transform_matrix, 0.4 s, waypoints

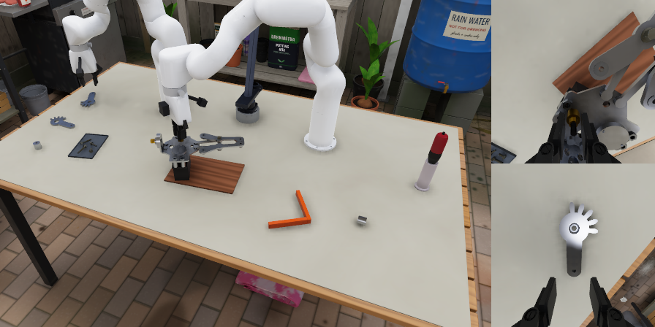R 91 -742 75, 1 1 -100, 50 -87 0, 46. L 380 -100 149, 2 -1 -100, 57 82 0, 22. Camera 1285 499 881, -72 -28 -64, -37 93 0
right matrix: 0.866 0.500 0.014 0.091 0.500 -0.866 0.012 -0.742 0.018 -0.003 -1.000 0.075; gripper: 0.046
left matrix: -0.823 0.568 0.017 0.380 0.568 0.823 -0.007 -0.100 -0.018 0.004 -1.000 0.149; gripper: 0.022

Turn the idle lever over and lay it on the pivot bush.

left matrix: -0.823 0.568 0.017 0.380 0.568 0.823 -0.007 -0.099 -0.018 0.004 -1.000 0.198
